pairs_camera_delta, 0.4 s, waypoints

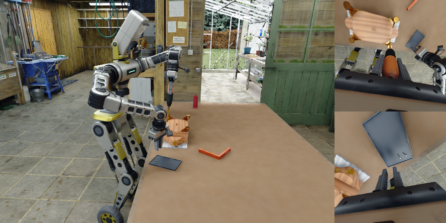R -47 187 1225, -5 87 49, -61 36 -71, 16. L 19 -113 1344, -10 98 18, -12 17 -98, 34. Base. Camera 646, 0 -95 -32

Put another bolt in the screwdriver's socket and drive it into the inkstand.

R: position x=-10 y=+32 z=-15 rotation rx=-8.9 ry=-17.7 rz=-10.5 grip=+6 | L: position x=-8 y=+25 z=+0 rotation rx=+6.2 ry=-2.6 rz=-2.0 grip=-10 | base forward=+0 left=+0 turn_left=+0.0
